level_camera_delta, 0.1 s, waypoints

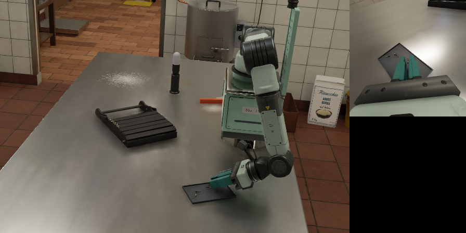R 179 844 1330, -82 51 25, 29 0 96, 11. Camera 874, 3 42 91, 100 -6 0

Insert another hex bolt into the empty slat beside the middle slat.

R492508502499501500500
